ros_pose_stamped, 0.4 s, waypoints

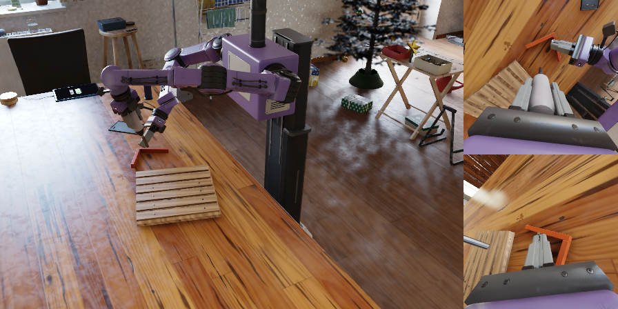R 521 -101 59, 69 34 -64, 6 -91 -42, 2. L 569 23 232, -29 -19 -94, -81 -47 35, 37. Base. Camera 883 1519 987, -37 -77 -52, -90 43 0
right_pose: {position: {x: 0.5209, y: -0.1012, z: 0.0586}, orientation: {x: -0.904, y: 0.051, z: -0.368, w: 0.211}}
right_gripper: {position: 0.0019}
left_pose: {position: {x: 0.5689, y: 0.0230, z: 0.2316}, orientation: {x: 0.854, y: -0.489, z: -0.082, w: 0.156}}
left_gripper: {position: 0.0368}
base: {forward: 0.0000, left: 0.0000, turn_left: 0.000}

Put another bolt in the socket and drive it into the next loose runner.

right_pose: {position: {x: 0.5083, y: -0.0304, z: 0.0625}, orientation: {x: -0.840, y: -0.170, z: -0.493, w: 0.152}}
right_gripper: {position: 0.0000}
left_pose: {position: {x: 0.5687, y: 0.0234, z: 0.2326}, orientation: {x: 0.855, y: -0.488, z: -0.081, w: 0.157}}
left_gripper: {position: 0.0272}
base: {forward: 0.0001, left: 0.0000, turn_left: 0.000}
